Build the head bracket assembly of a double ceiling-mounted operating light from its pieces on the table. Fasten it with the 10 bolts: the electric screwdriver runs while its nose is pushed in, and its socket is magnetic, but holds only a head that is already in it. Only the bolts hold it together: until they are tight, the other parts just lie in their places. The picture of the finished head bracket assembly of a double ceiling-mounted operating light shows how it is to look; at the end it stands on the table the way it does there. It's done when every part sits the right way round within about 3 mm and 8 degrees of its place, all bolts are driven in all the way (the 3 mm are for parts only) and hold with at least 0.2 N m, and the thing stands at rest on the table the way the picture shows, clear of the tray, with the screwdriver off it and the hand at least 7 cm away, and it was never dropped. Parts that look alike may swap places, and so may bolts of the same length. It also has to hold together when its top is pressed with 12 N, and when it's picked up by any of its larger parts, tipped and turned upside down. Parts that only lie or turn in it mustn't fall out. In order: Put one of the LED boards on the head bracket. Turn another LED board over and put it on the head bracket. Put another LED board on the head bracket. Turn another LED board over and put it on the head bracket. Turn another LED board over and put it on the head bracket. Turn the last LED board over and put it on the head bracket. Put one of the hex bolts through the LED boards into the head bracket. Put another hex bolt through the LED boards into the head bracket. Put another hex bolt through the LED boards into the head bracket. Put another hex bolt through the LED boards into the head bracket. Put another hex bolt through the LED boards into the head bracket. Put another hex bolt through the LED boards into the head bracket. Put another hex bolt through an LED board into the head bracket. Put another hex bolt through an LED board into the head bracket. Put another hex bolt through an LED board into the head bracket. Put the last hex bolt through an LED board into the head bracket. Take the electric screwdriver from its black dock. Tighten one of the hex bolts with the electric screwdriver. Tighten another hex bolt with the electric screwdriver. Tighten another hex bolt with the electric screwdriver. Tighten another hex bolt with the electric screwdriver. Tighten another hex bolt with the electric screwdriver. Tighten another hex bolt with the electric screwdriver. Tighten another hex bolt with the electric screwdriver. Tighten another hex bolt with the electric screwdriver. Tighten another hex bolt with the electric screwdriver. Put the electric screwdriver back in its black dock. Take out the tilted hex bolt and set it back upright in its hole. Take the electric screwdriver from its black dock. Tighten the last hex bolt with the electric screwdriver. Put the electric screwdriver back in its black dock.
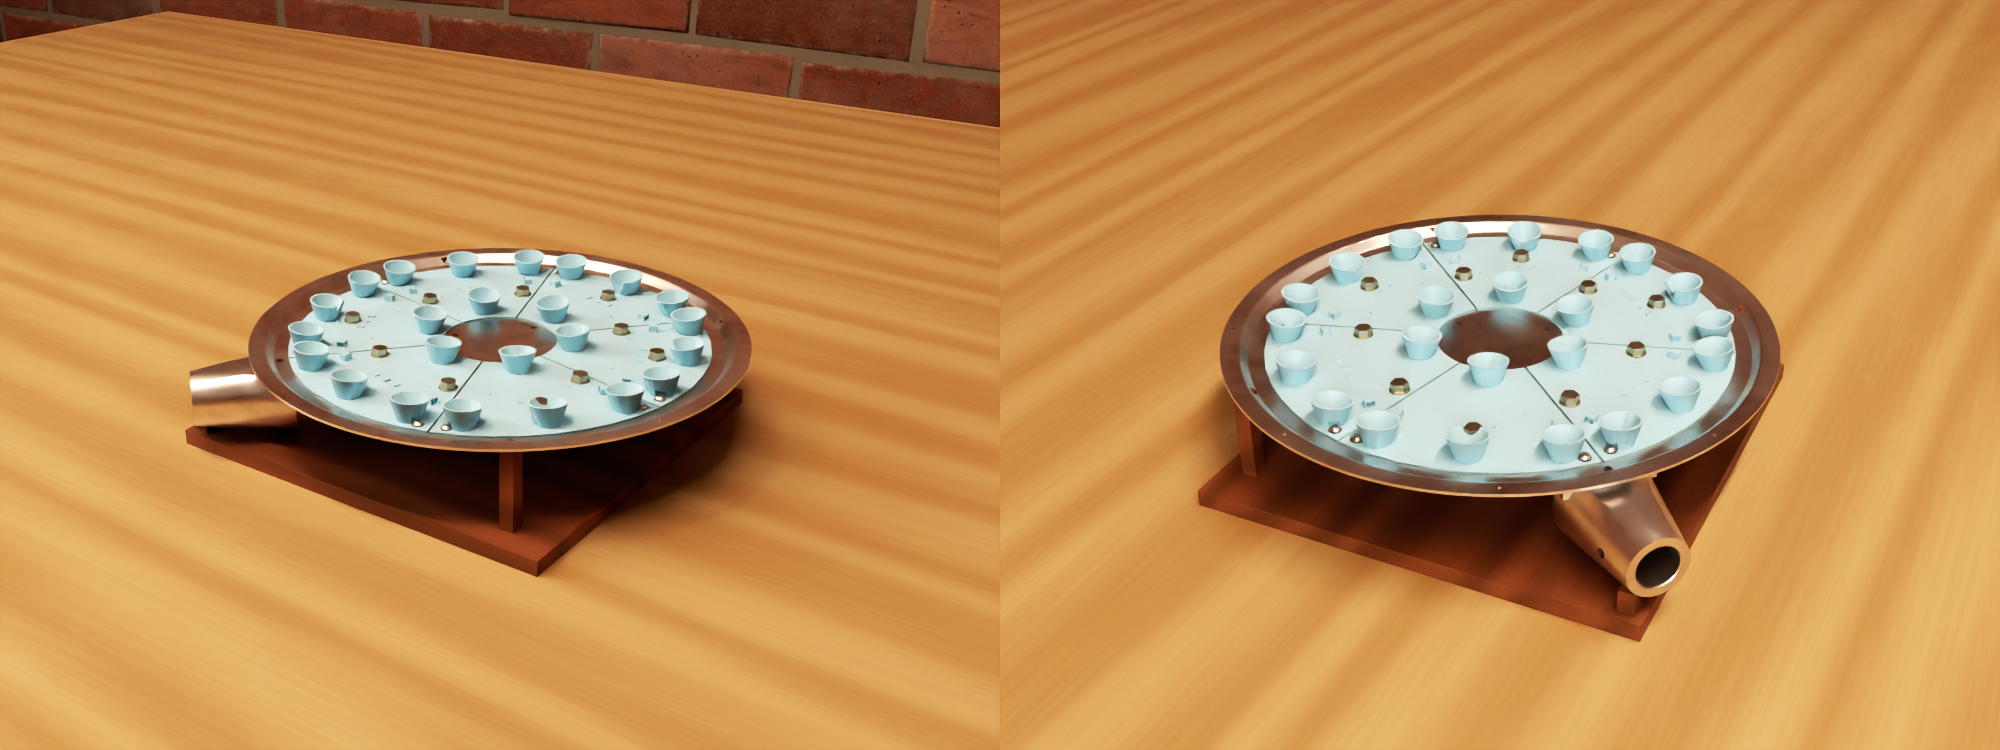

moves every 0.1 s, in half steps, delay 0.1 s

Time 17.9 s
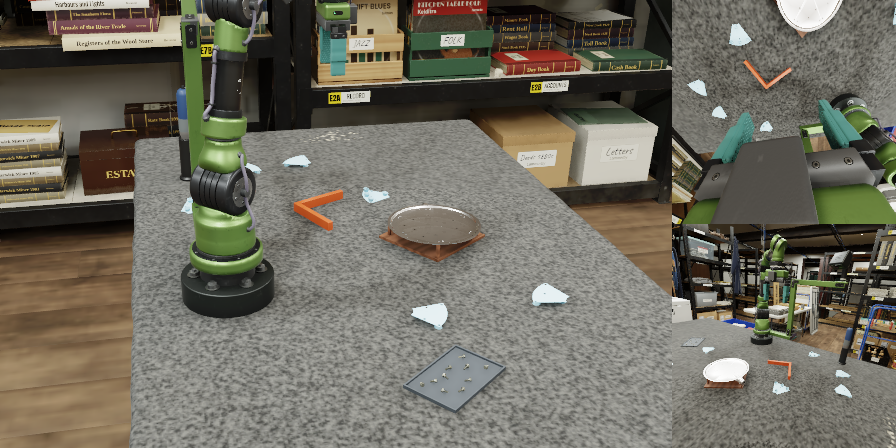C525 R498604658500600500521500402094e458560593

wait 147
R501498502
R508496510
R517504521500502500460
R527532535500502500460
R535562544500502500460
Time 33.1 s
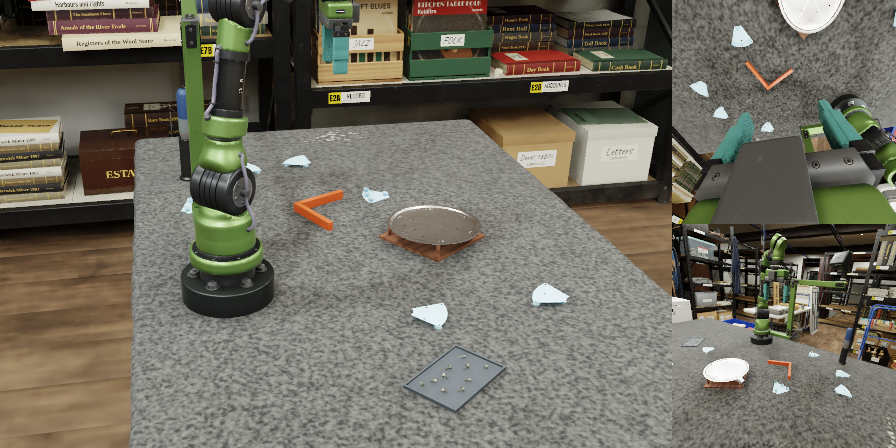C525 R500604660500600500520500402094e459561596

R537580545500502500500
R539586545502502499460
R540588547502502499460
R541590548500502500469
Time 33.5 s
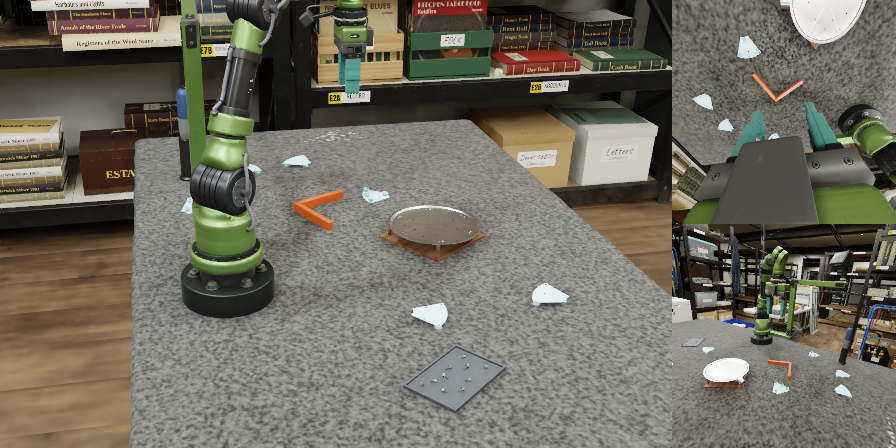C525 R508620670499600499519500402054e466564605

R541588548500502500500
R541586544502502499500
R539586543
R536588542502502499500
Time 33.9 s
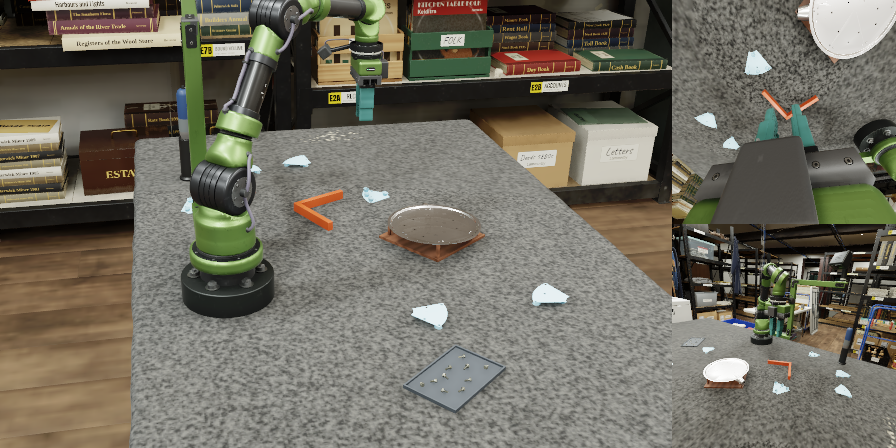C525 R517639680499600499517499401023e474571616

R534588542502504499500
R536590542
R536592542
R533592541501502497500
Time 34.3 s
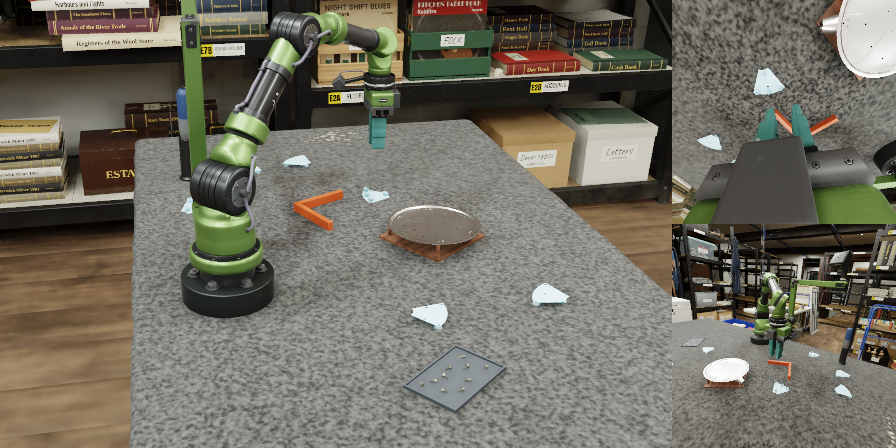C525 R525659689499600499515500401023e482582627

R529590536
R524580529
R516560518
R508540510
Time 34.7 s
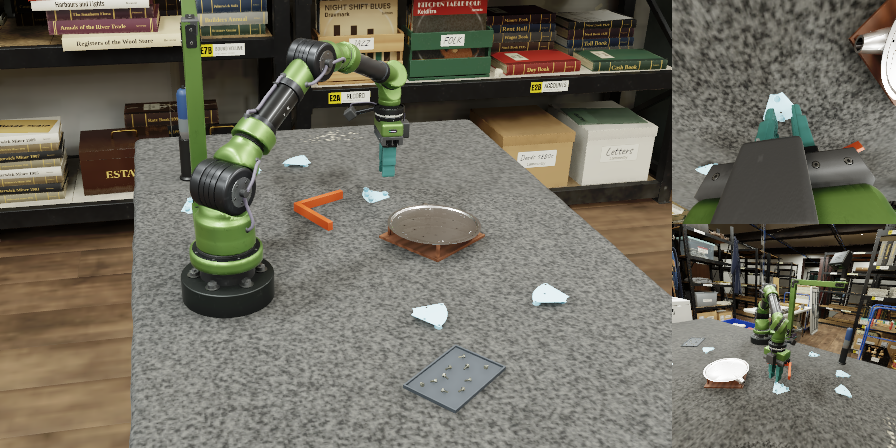C525 R531678696500600499514499401023e489596636

R504518505
R501504502500502500500
hold
R500500500500500500500
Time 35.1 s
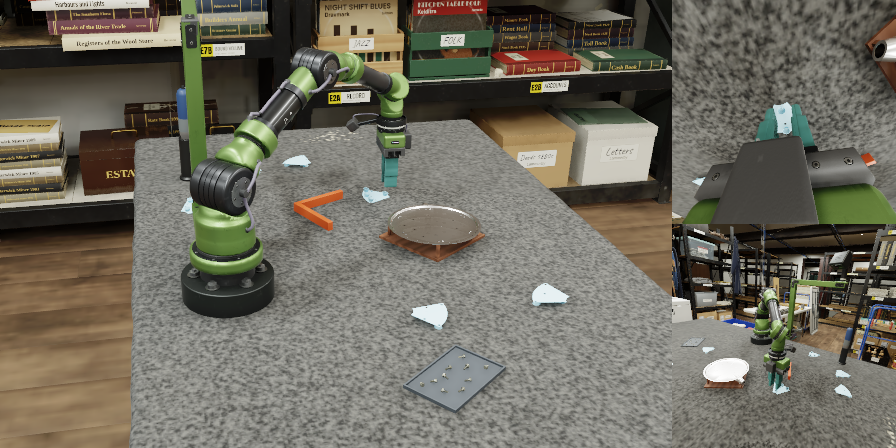C525 R532683698500600500514500401023e490599638

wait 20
R498502501
R492510501
R484518502500498500500
R482522503
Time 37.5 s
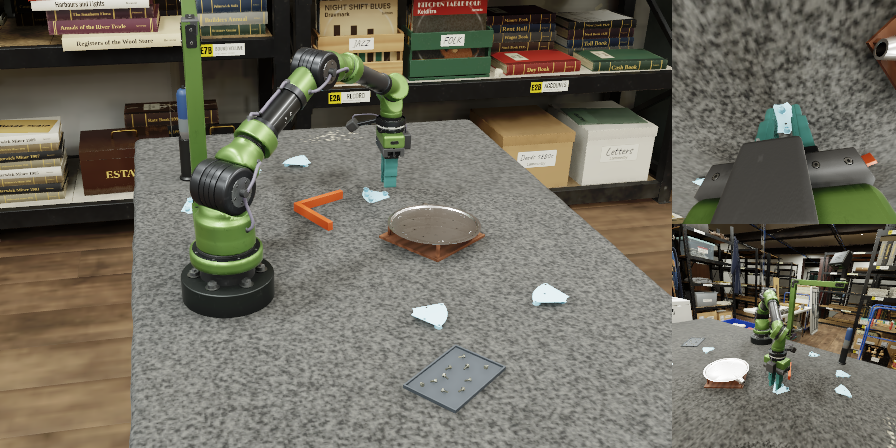C525 R531684698500600500514500401023e490599638

R484522504500498500500
R490520502
R496514500
R500510500
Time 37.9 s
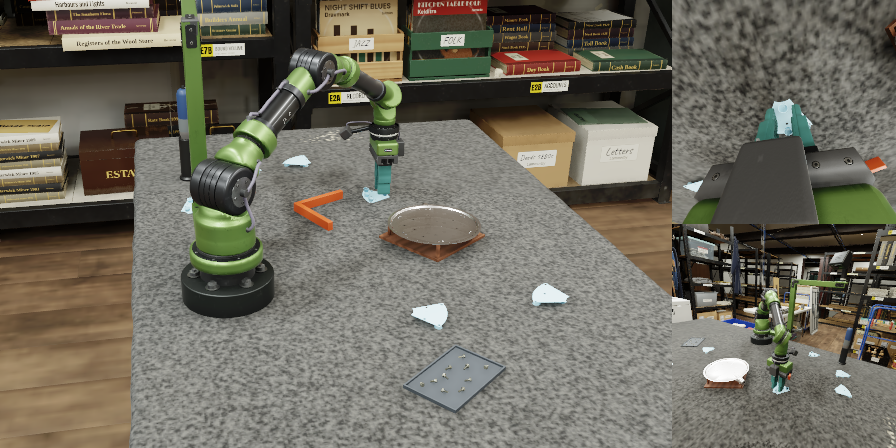C525 R528689698500600499515499401023e489600639

R500510500
hold
hold
hold
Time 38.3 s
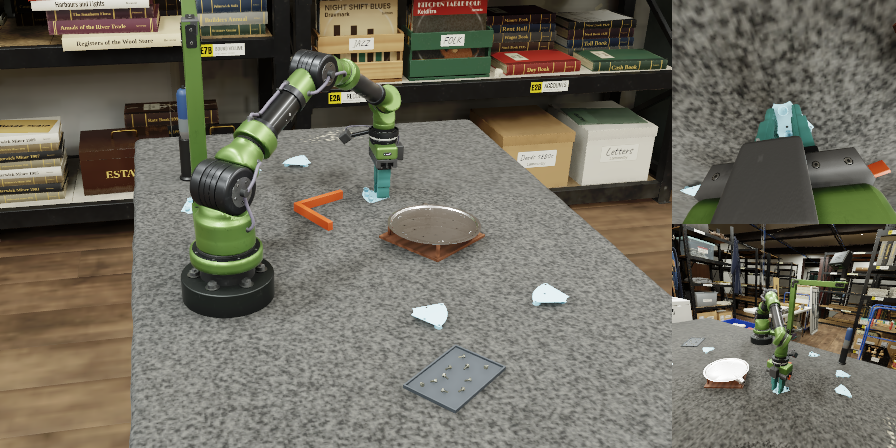C525 R528691698500600500515500401023e489601639

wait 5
R500500500500500500488
hold
hold
hold
hold
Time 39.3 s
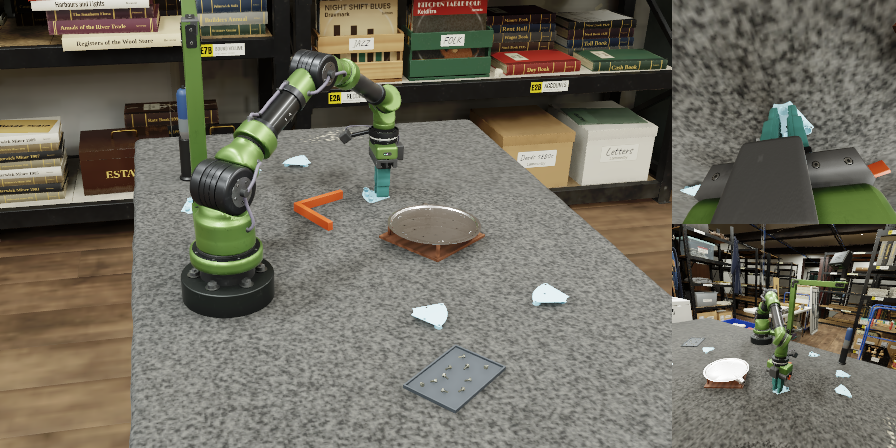C525 R528690698500600500515500401014e489601639

hold
R500500500500500500497
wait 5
R500494500
R500484500
R503468492
R507454480
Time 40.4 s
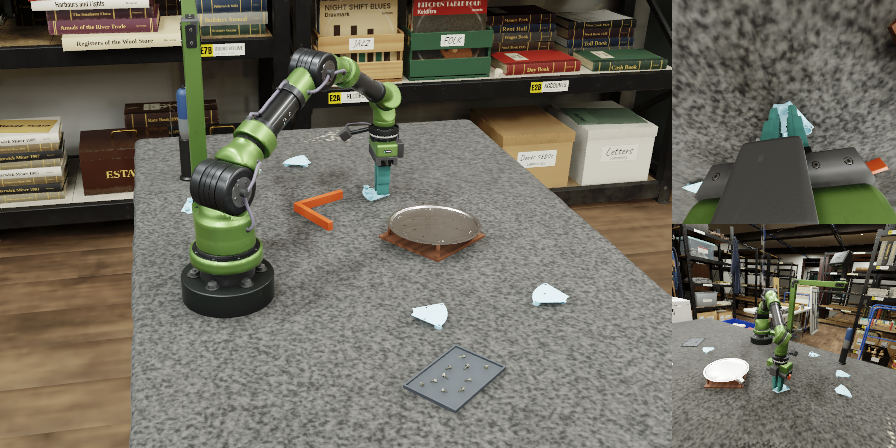C525 R528688698500600500515500401013e489600639

R515448462
R521448440
R525454421
R525462411
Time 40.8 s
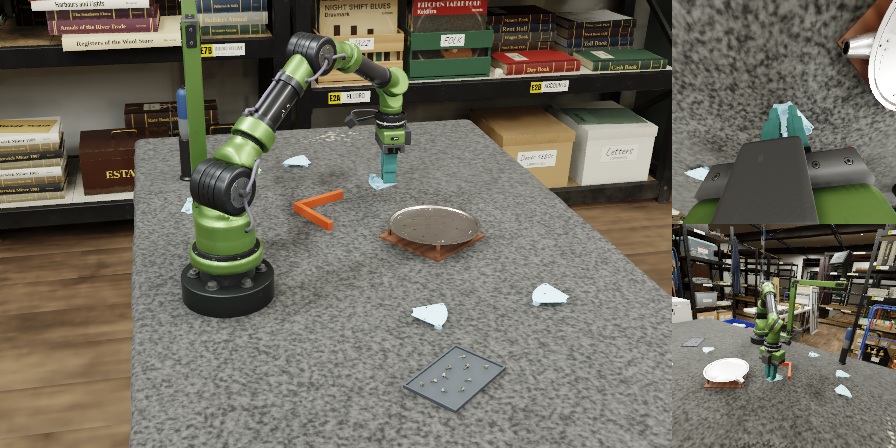C525 R532677688500600500515500401013e488591632

R526468408
R528472407
R526476408
R524476409
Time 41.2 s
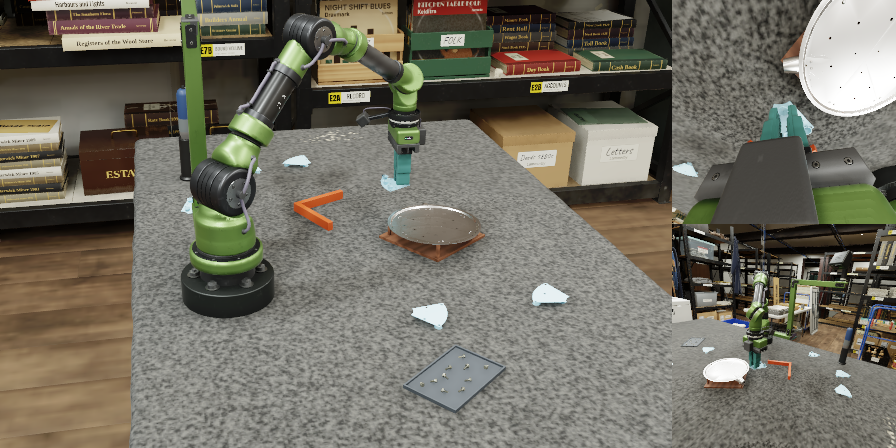C525 R537670668500600500515500401013e488580620

R526478408
R525484406
R524494409
R521508418
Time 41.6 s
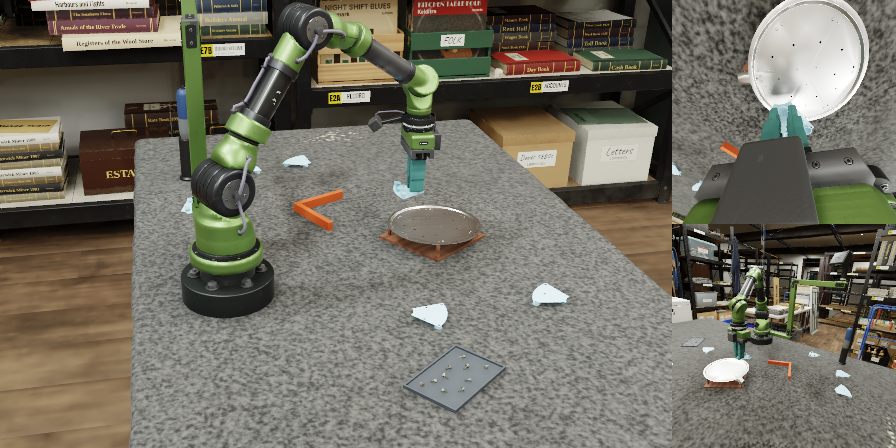C525 R543666648500600500515500401013e486573609

R517522440
R508528467
R503522486
R501510497
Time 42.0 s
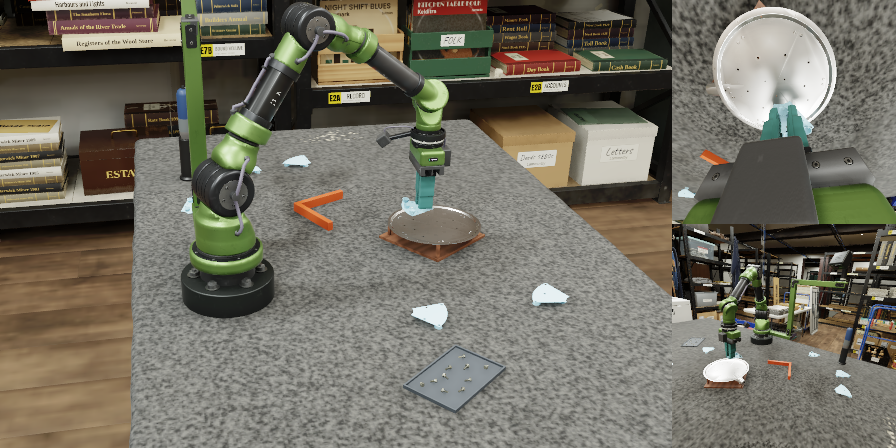C525 R546671637500600500515500401013e488572604

hold
R500500500
R500500500
hold
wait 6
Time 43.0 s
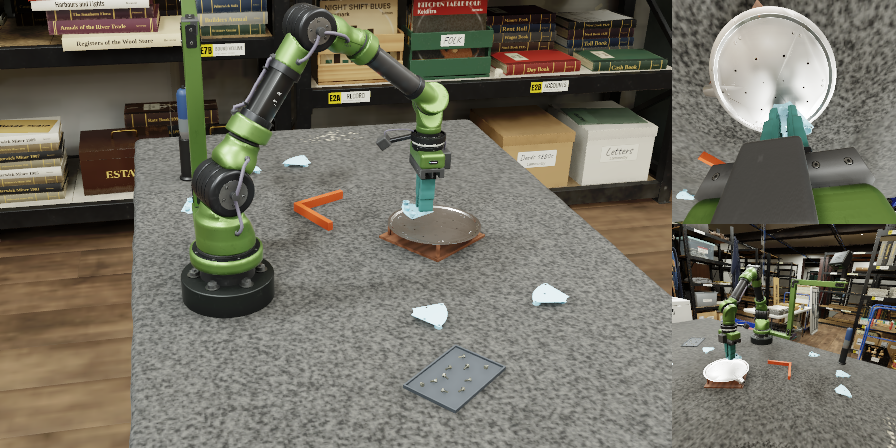C525 R546671637500600500515500401013e488573604

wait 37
R500498500500496500500
R502490499500488500500
R503486497500478500500
R506490493500464500500
R508496493500450500500
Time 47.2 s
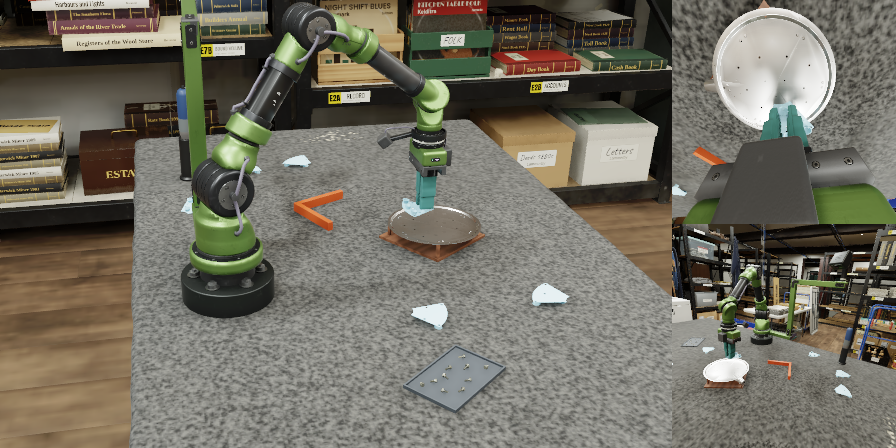C525 R546670636500600500524500403013e488572603

R510500494500440500500
R510504494500438500500
R512506493500436500500
R513506495500436500500
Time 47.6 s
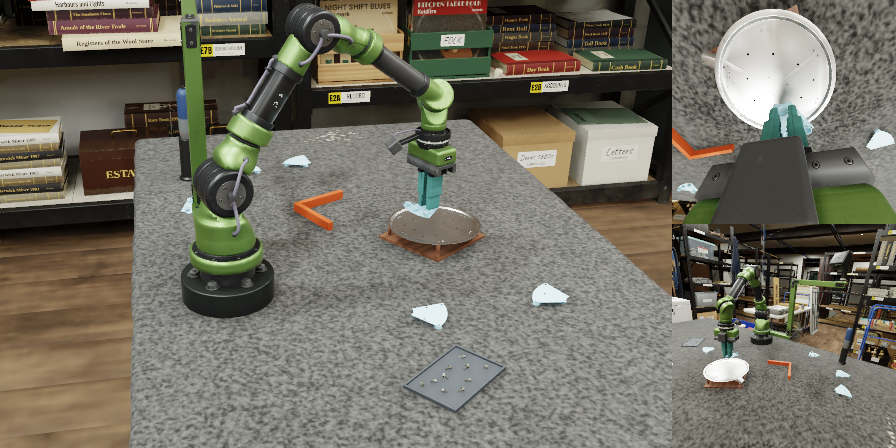C525 R548670635500600500561500421013e490573601

R513506495500436500500
R513508495500436500500
R513510495499436498500
R511510496499438498500
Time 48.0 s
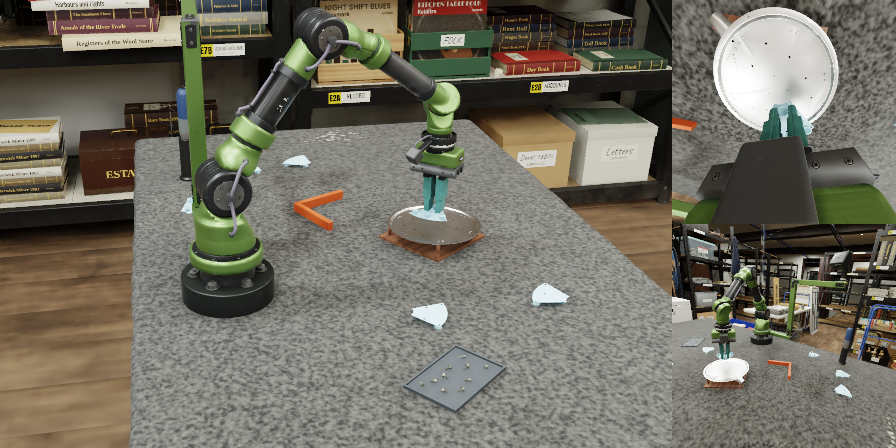C525 R551671634500600500591500459013e494574598

R514510497500438500500
R516510496500436500500
R514510497500436500500
R514512499500438500500
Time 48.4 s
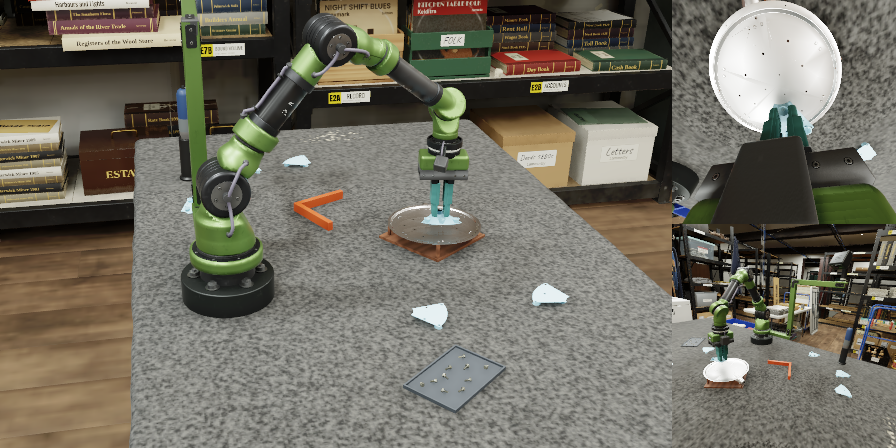C525 R554673633500600500600500506013e497576596

R513516499500442500500
R510518498499450498500
R507518502499466498500
R503516501500480500500
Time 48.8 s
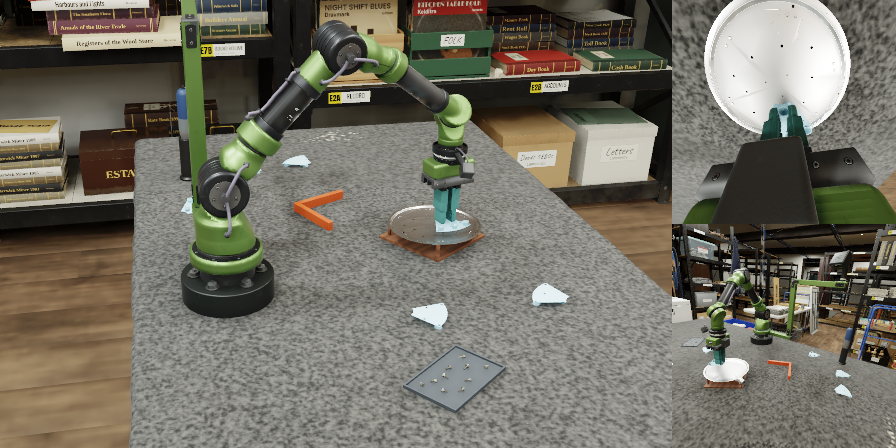C525 R557677632501600500588499547013e501579594

hold
R502502499500498500500
hold
R500500500
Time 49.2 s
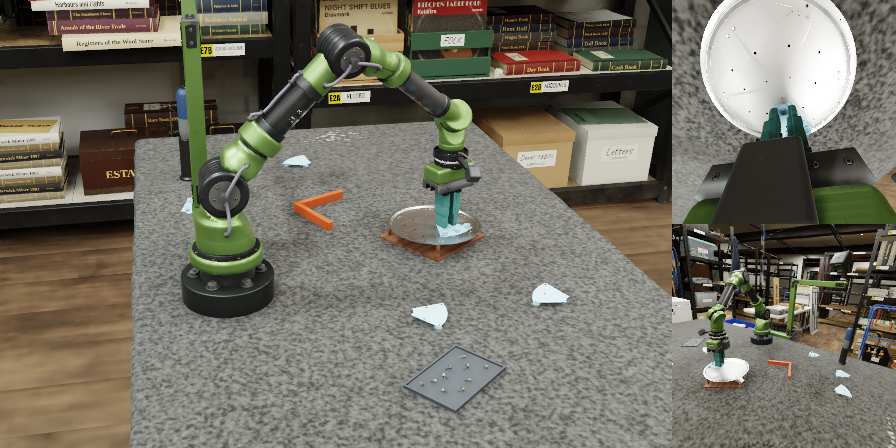C525 R557679633501600500583499555013e503580594

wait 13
R500502500
R500506500
R500510500
R499510498
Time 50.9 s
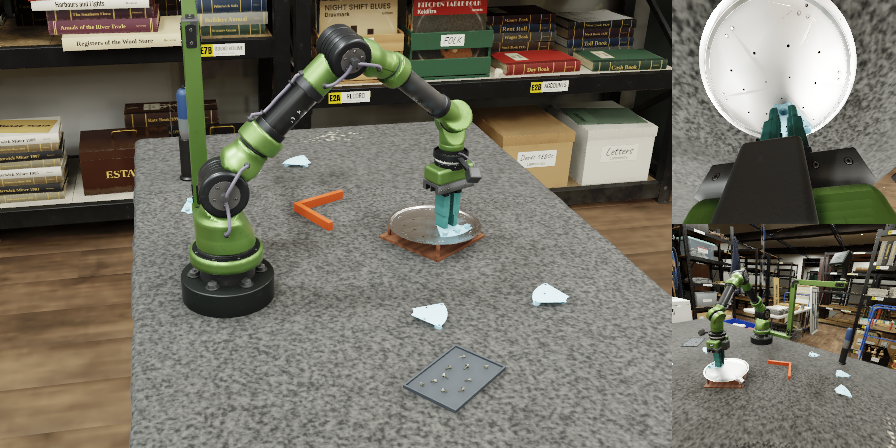C525 R557679633501600500584499555013e503581594

R499508498
hold
hold
hold
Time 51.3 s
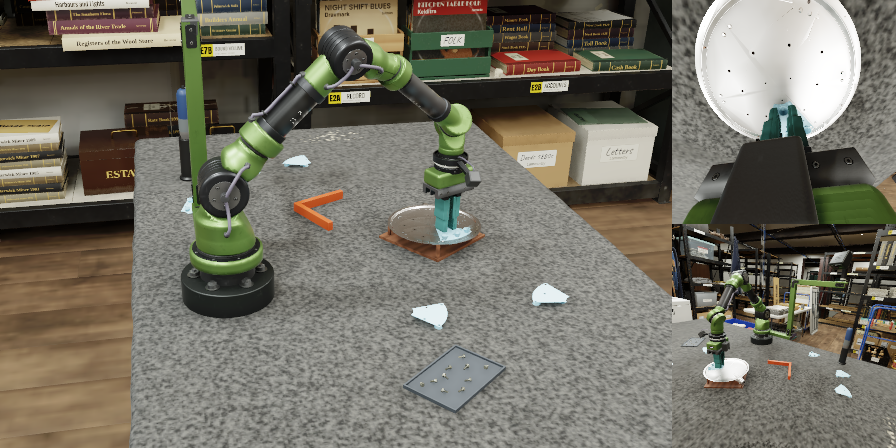C525 R557681632501600500584499555013e503581594

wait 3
R502502499
R502504499
R502504499
hold
hold
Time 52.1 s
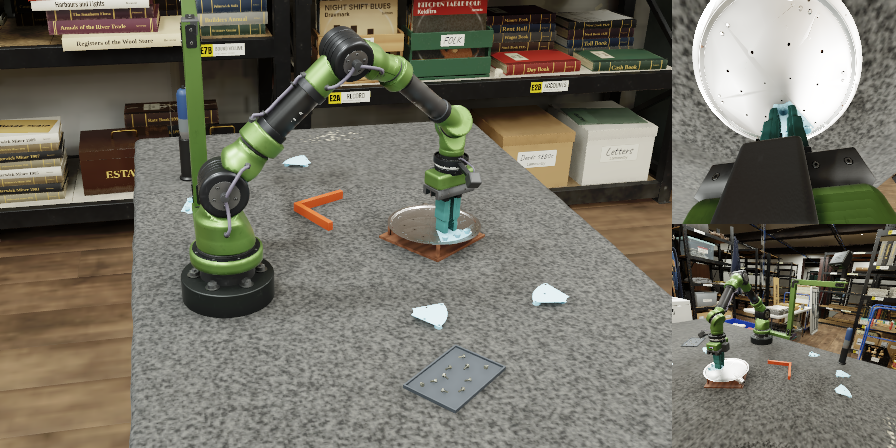C525 R557681632501600500584500555013e504582594

hold
hold
hold
hold
R501500502500500500506
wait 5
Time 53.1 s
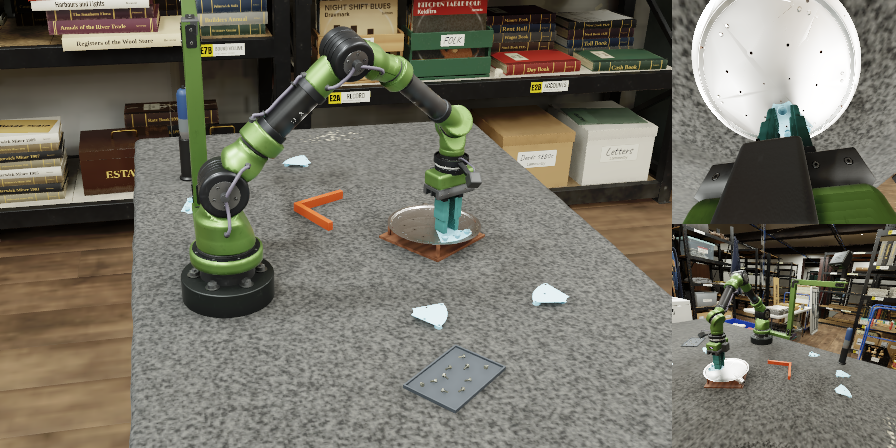C525 R557681632501600500584500555019e504582595

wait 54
R500494500
R500482500
R504468494500508500500
R511460485503522501540
R519462473506540504540
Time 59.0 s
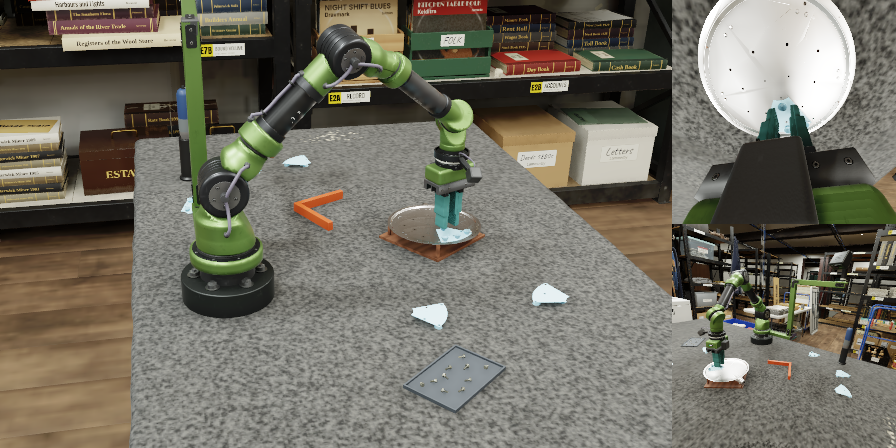C525 R558678632501600500585499553019e503580594

R526470464508556503540
R533480459510564503540
R535488458510566503540
R535492458509566501540
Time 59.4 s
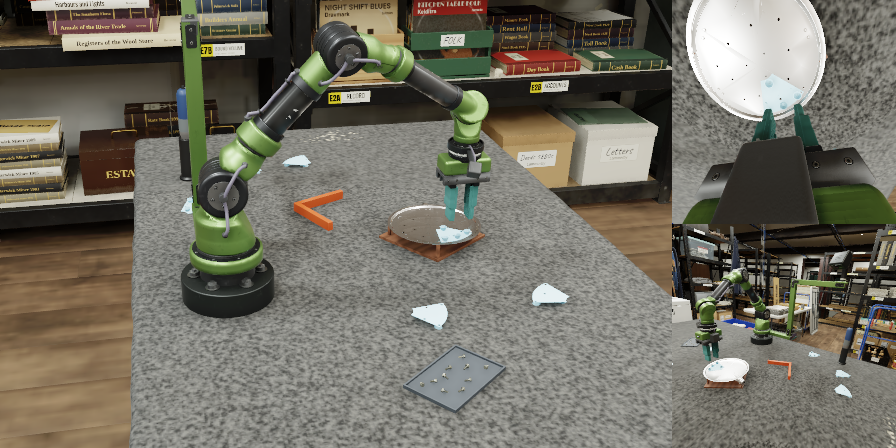C525 R563671625500600506598499518036e501579590

R533494459510566498540
R534496456509564496529
R534498454509564496500
R534500454509566496500
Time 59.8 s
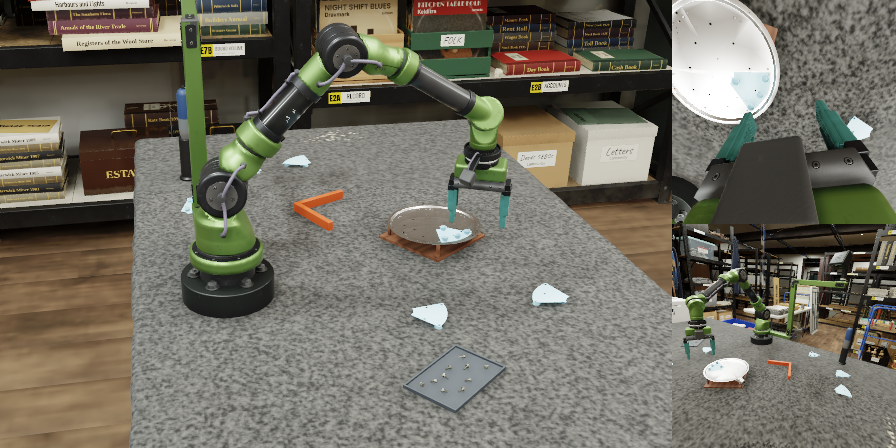C525 R571670616505599512595499468094e502578587

R534502454509566494500
R534502454506564493500
R535504454506564493500
R535504454505566491500
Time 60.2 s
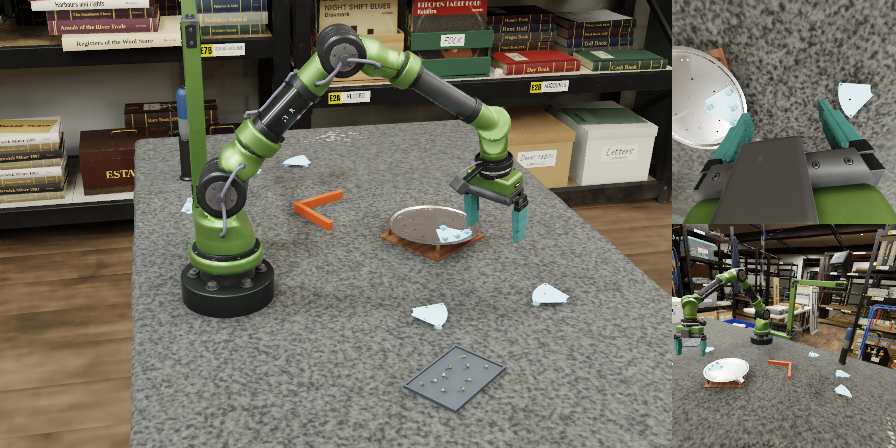C525 R578670605515598513568500427094e501578585

R533504453504566490500
R531504453503566490500
R532506455503566490500
R532510455501564491500
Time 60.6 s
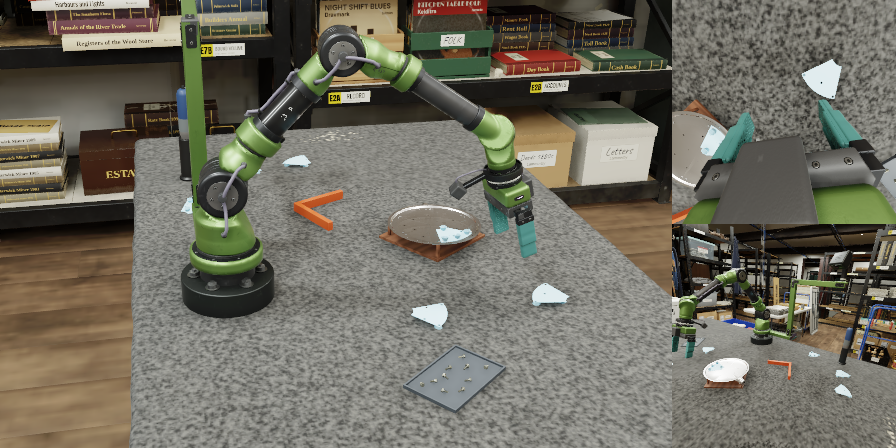C525 R585671595526596506524499403094e502579587

R531514453500564489500
R530520456498564490500
R529526460497560493500
R522532470498546494500
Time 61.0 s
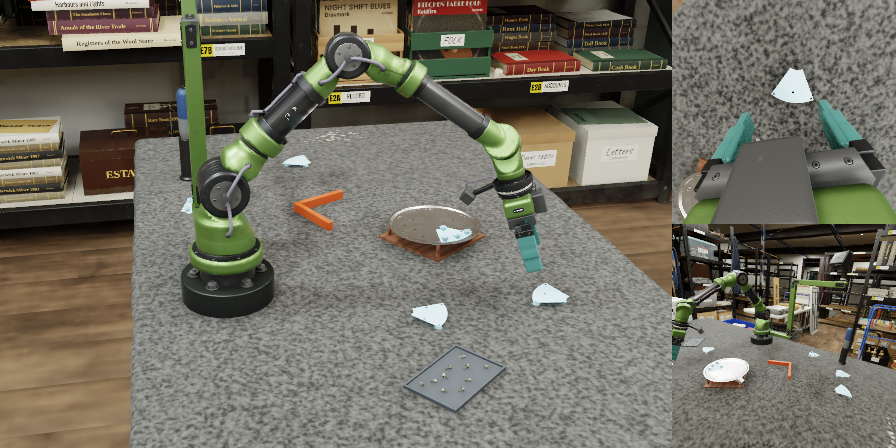C525 R592674585533594491476500403094e505583594

R513534480498528494500
R504524490499514496500
R501510497
hold
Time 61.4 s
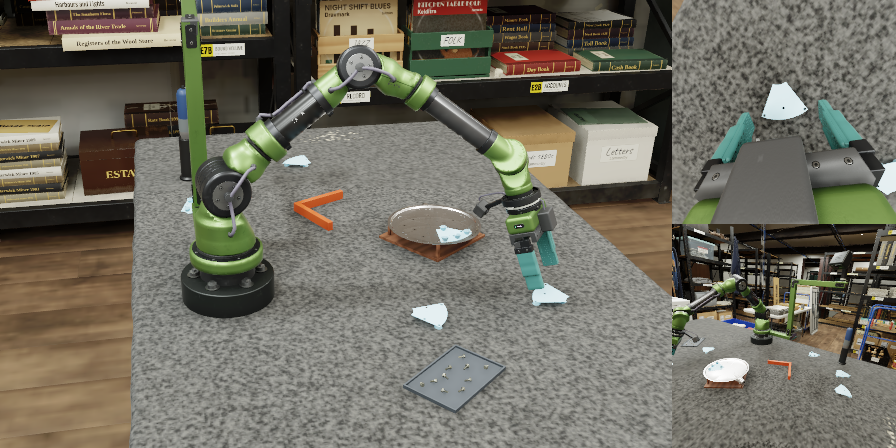C525 R596680581533593482453499412094e509589599

hold
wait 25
R500508500
R501520502
R501528504
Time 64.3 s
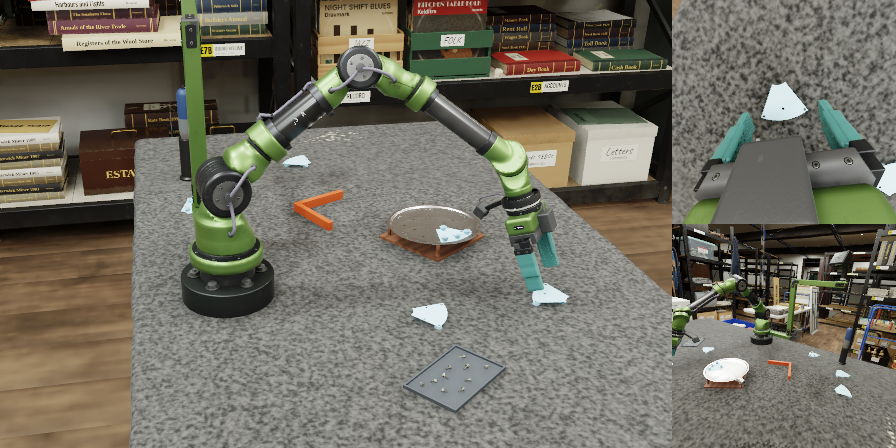C525 R596681581533593482453499412094e510589599

R501530504
R501526502
R500518500
R500514500
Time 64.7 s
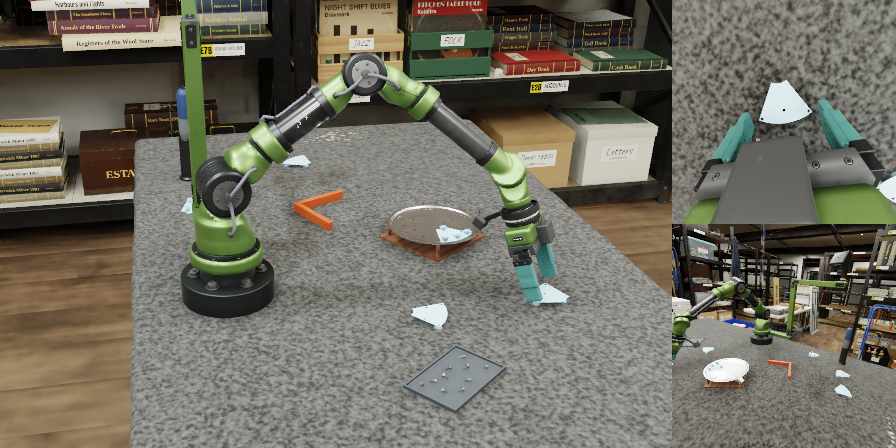C525 R596687581533593482453499412094e512592599

R500512500
R500508500
hold
hold
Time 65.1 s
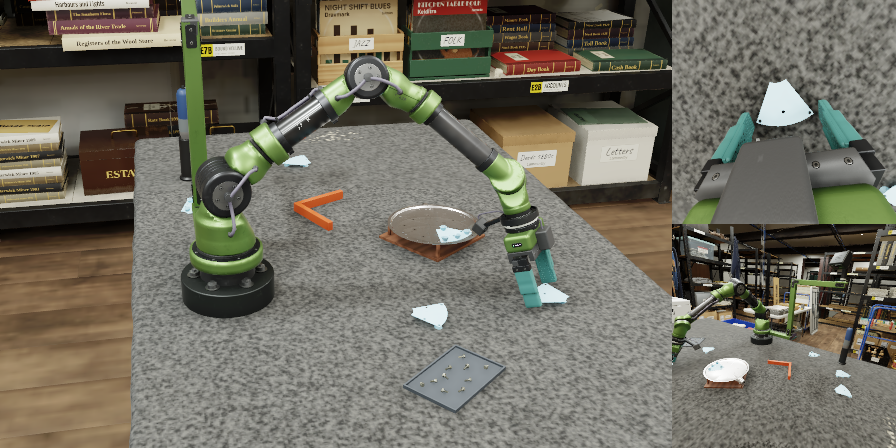C525 R596689581533593482453499412094e513593599

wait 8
R500500500500498500486
hold
hold
hold
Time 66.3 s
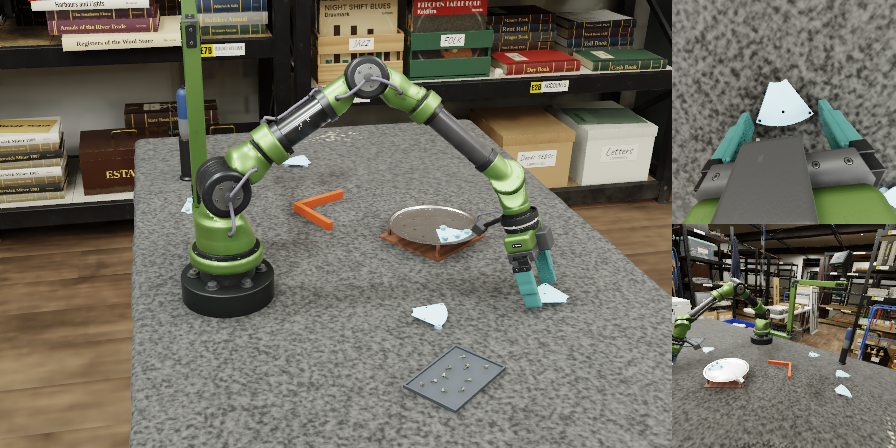C525 R596690581533593482454499411094e513593599

hold
hold
hold
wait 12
R500492500
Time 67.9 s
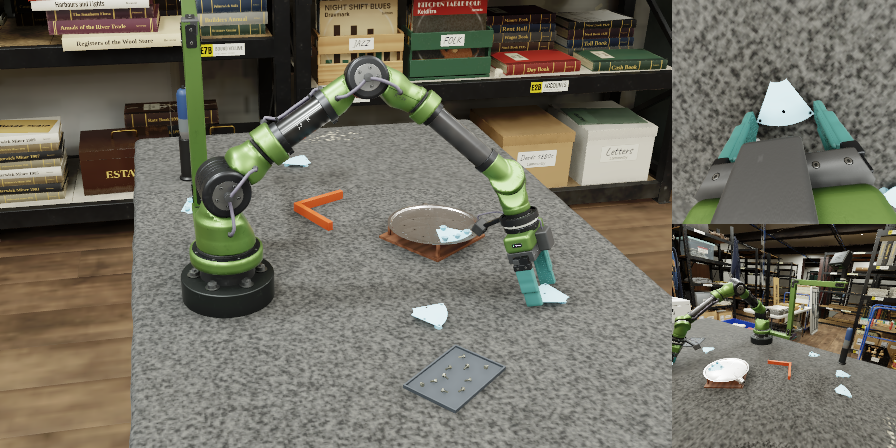C525 R596690581533593482454499411081e513593599

R500480500
R492464501502502506500
R479450506508504514500
R461446511514506525500
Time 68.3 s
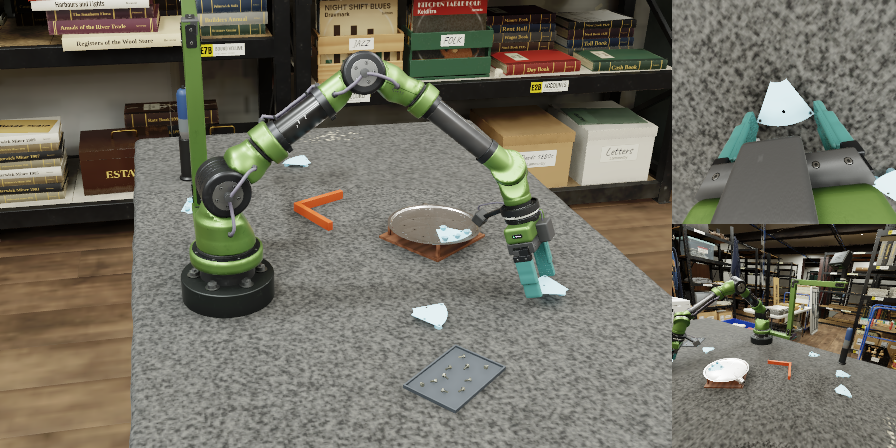C525 R594684581530594483453499412081e511591599

R445454513520508533500
R436464517522508539500
R433472520524510540500
R433480520524510540500
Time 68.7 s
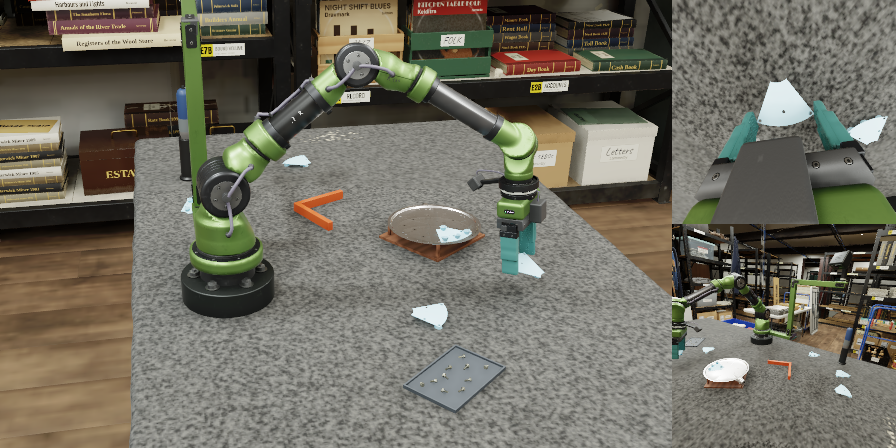C525 R582674585506600497448500415081e508586594

R435482519526510539500
R433486520526510539500
R433490520526508539500
R432490518528508538500
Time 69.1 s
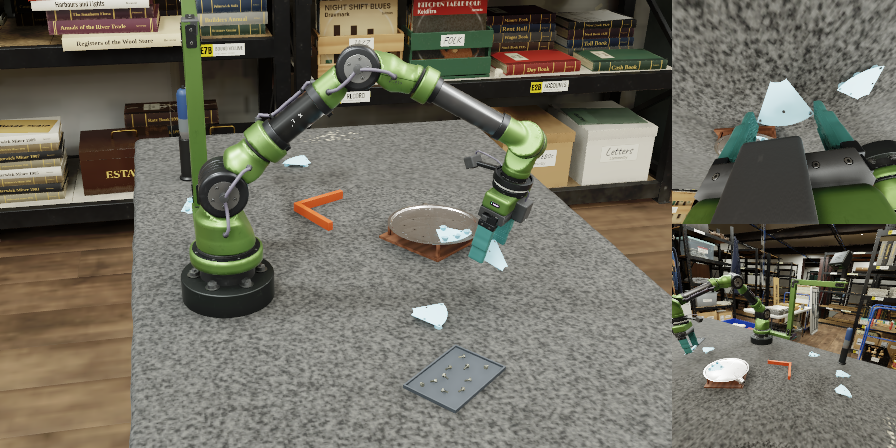C525 R568670589478596516442500419081e509586589

R432488518530510538500
R432490518530510538500
R430492519530510538500
R430494519530510538500
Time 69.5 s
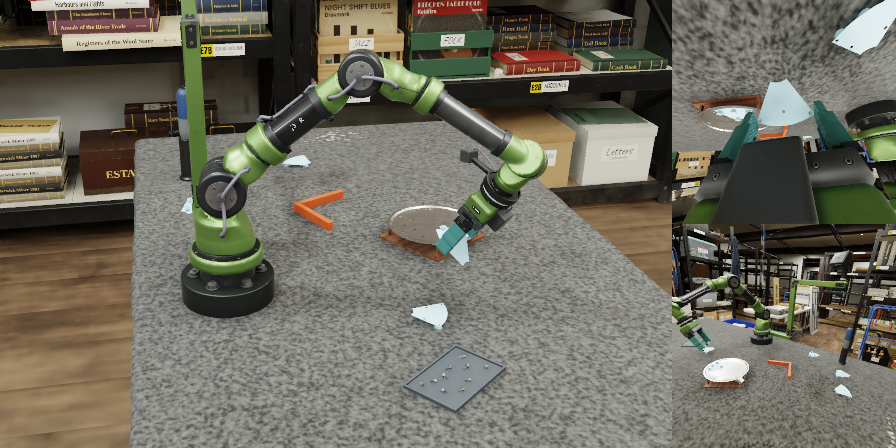C525 R553668593455581538436501423081e510587583

R430496519529508536500
R432498518531508535500
R432500518533510534500
R433508520532510532500
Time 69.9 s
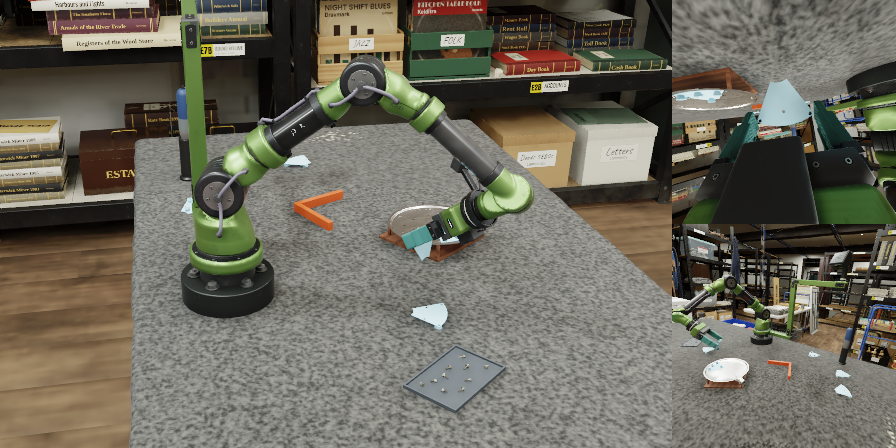C525 R538667597440556558431501428081e511588577

R435518519532508532500
R446532515527506526500
R461542509520506518500
R478542504511504511500e522538496
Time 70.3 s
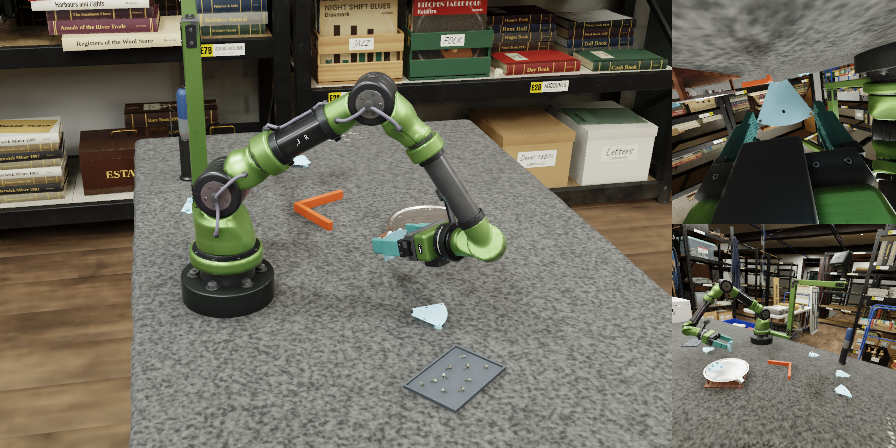C525 R526672601436529571426501433081e515594571

R490532502
R500522500
R504518499
R507514495496500495500
